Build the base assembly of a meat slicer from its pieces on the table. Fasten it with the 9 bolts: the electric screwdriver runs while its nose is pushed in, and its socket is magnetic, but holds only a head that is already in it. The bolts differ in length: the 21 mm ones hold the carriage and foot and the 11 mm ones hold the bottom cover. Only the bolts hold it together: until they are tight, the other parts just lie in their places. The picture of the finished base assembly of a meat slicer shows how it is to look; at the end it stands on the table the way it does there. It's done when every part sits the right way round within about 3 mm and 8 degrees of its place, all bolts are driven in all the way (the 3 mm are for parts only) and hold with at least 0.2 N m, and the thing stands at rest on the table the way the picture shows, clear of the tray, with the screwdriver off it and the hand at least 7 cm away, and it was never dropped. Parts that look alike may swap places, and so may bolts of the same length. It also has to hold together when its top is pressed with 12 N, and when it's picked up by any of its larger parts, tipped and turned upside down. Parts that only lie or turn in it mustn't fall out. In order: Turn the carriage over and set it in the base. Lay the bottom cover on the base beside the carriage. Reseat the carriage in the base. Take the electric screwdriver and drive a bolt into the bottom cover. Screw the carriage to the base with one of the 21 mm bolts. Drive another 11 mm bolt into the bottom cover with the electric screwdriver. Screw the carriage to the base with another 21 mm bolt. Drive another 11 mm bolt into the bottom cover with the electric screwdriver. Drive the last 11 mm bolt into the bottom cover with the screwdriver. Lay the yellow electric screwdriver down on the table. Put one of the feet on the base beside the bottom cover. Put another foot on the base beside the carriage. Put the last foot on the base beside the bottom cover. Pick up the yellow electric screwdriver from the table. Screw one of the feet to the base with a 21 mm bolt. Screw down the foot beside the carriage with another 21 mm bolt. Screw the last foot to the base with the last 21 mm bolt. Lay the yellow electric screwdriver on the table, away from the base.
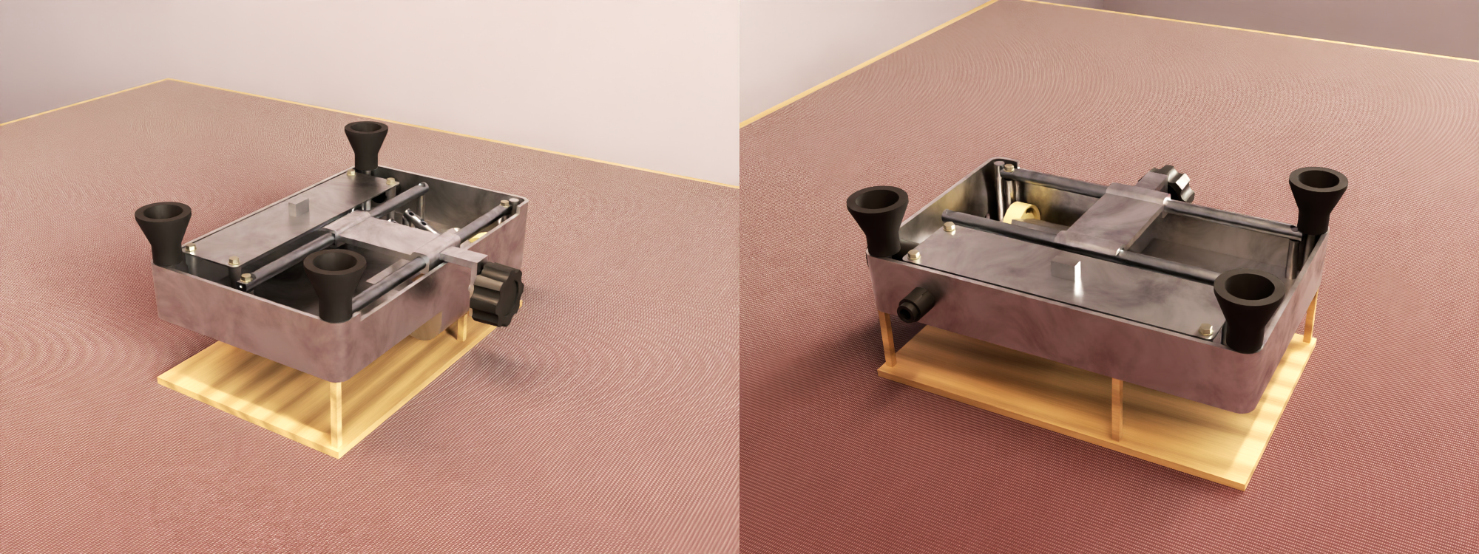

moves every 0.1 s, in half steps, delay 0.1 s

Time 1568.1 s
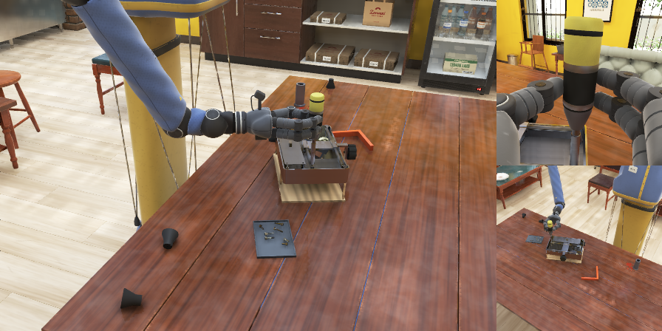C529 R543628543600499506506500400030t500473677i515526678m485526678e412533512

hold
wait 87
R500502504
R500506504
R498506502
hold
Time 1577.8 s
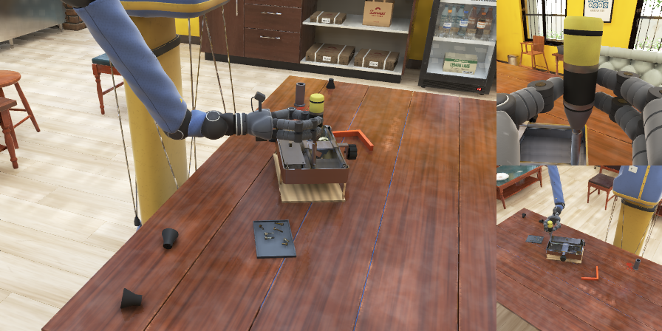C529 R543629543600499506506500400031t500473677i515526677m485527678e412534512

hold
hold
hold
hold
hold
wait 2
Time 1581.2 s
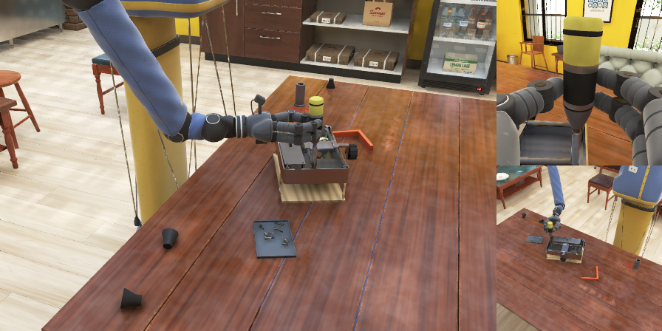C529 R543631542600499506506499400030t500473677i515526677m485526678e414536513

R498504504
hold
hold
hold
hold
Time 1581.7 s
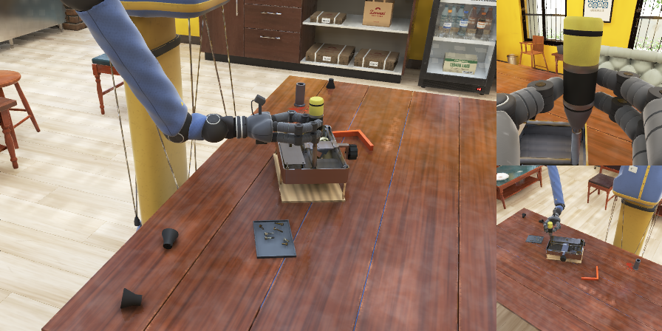C529 R543631542600499506506499400030t500473677i515526677m485526678e414536513

hold
hold
R496504504
hold
hold
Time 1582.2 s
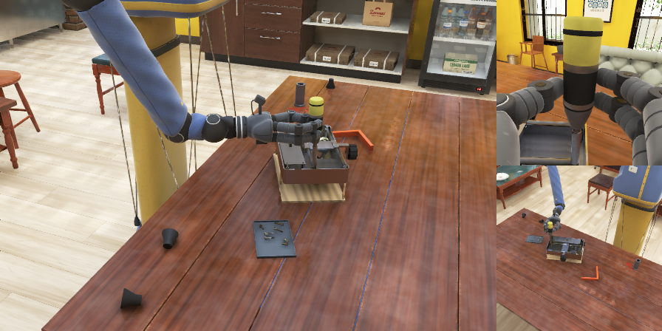C529 R543631542600499506506499400030t500473677i515526677m485526678e414536513

hold
hold
hold
hold
hold
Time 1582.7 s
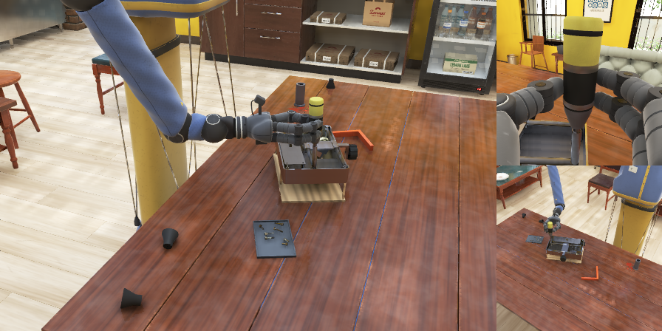C529 R543631542600498506506499400030t500473677i515526677m485526678e414536513

hold
R498504504
hold
hold
hold
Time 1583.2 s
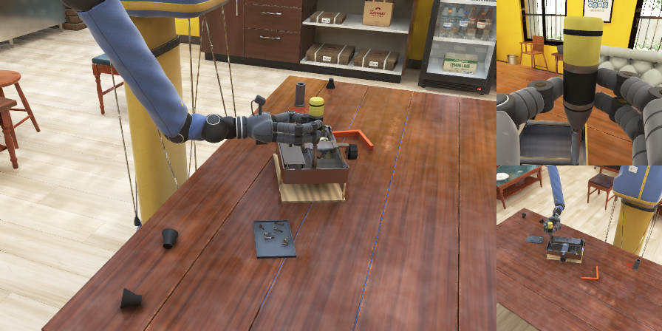C529 R543631542600498506506499400030t500473677i515526677m485526678e414536513

hold
Re384550537
hold
R492500500
R492496496m500481493
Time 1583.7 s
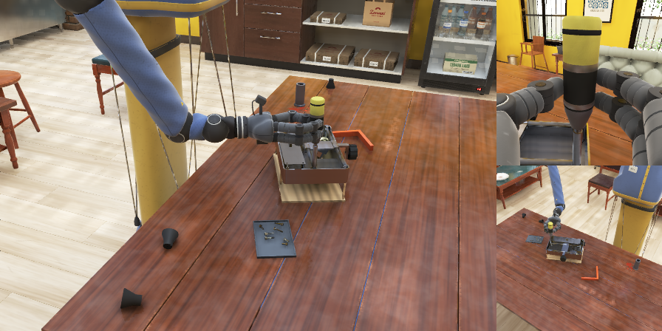C529 R544631543600498506506500400030t500473677i515526678m485527678e410538514

R492492494
hold
hold
hold
hold
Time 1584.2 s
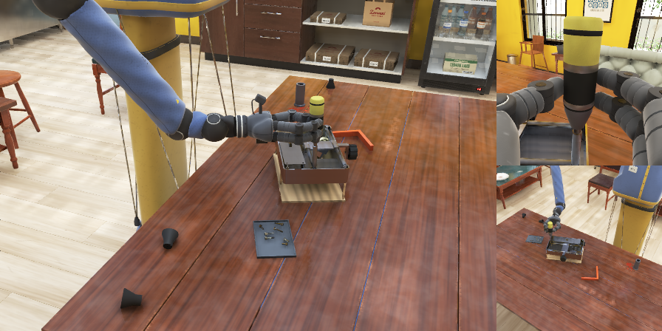C529 R543631543600499506506499400030t500473677i515526678m485527678e400541517

hold
hold
hold
hold
hold
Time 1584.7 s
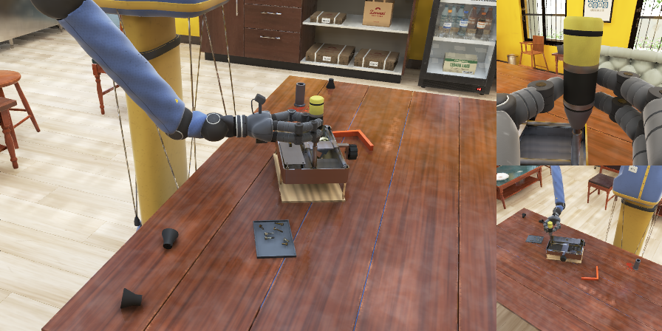C529 R543630542600499506506500400030t500473677i515526678m485527678e399541517

hold
hold
hold
hold
hold
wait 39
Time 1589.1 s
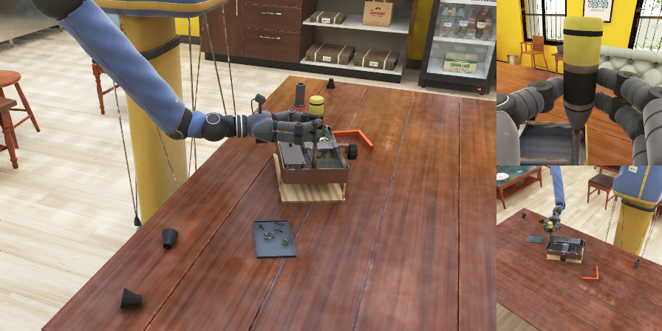C529 R543630542600499506506500400030t500473677i515526678m485527678e399541517

hold
hold
hold
hold
hold
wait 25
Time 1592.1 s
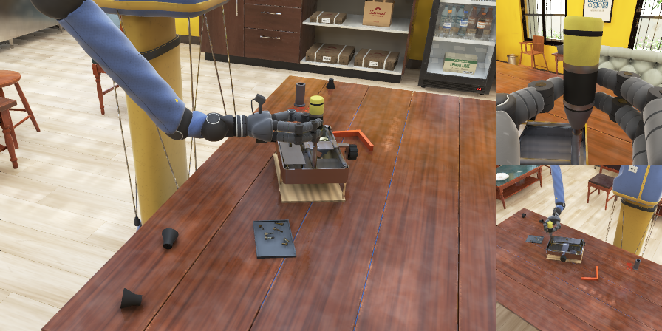C529 R543630542600499506506500400030t500473677i515526678m485527678e399541517

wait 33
R498498504
R498488504
R498474502e500476500
R498458502e502462500
R498454504
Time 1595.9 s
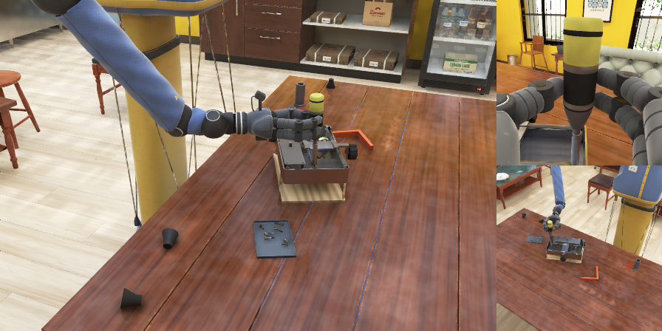C529 R543627542600499506506500400030t500473677i515526677m485526678e399539517

R498466506e502472502
hold
R500490500
hold
hold
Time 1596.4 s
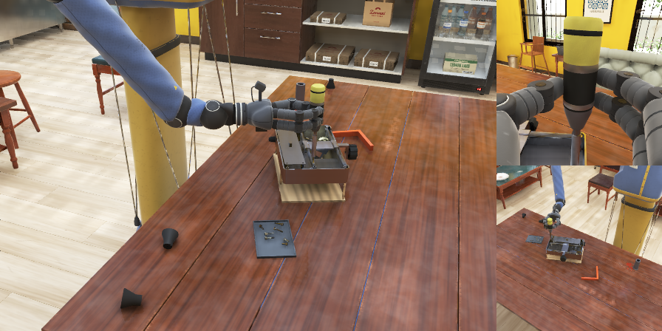C529 R543622542600499506506500400030t500473677i515526677m485526678e399532517

hold
hold
hold
hold
hold
hold
hold
hold
Rm500482494
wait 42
R498490504
R494472504498500502500
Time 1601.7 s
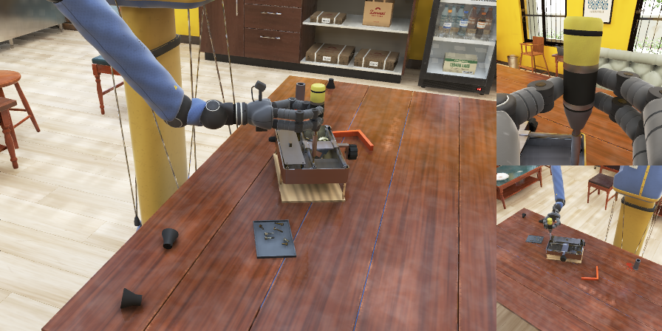C529 R543622542600499506506500400030t500473677i515526677m485526678e399532517

R488456504496496506500
R478452504490492514500
R466458508486488522500
R460464508484484528500
R458470508482482530500
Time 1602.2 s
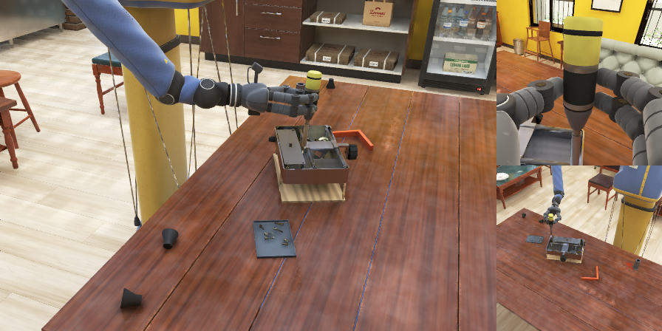C529 R537613544599512512513493401030t500473677i515526678m485526678e393516515

R460480508482482530500
R460488508482482530500
R460498508482482530500
R460504510482484530500
R462512510480484530500
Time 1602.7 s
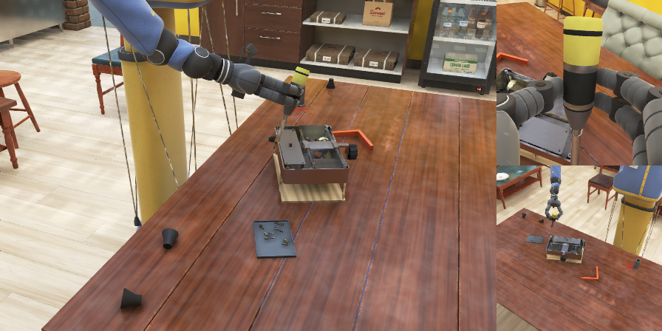C529 R527612546589541522531483406030t500473677i515526678m485526678e384491516

R462516510482482532500
R460522510482482532500
R462524510482484530500
R462532512482484530500
R464536512482484532500
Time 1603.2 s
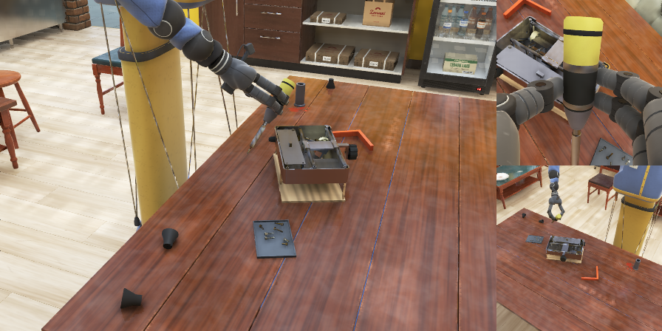C529 R516619549570567524549479415031t500473677i515526678m485526678e381481518

R462542514482484532500
R462546514482484530500
R462550514482482530500
R462552514482484532500
R462556512480484532500
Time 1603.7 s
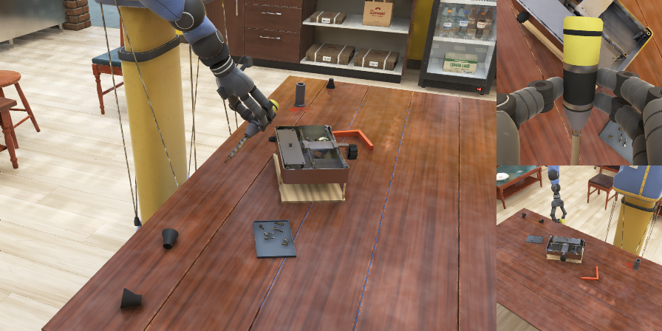C529 R505634551545587520567483427031t500473677i515526678m485526678e384486516

R464562510480484530500
R464572510482484530500
R464582510482486530500
R466588510484486528500
R470590510484486526500
